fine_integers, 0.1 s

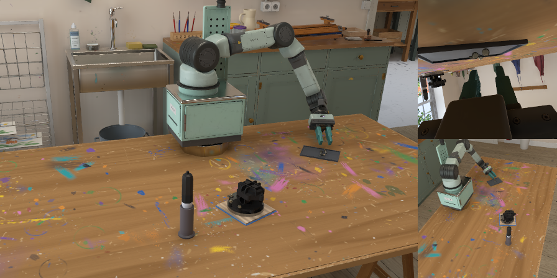R 183 448 50, 83 -28 -49, 32 95 0, 27. Camera 1626 -619 775, -86 34 -39, 35 94 4
18310,44760,4979,3309,20607,-2002,2716

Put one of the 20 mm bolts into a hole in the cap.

18467,44896,4279,3128,20628,-1896,1914
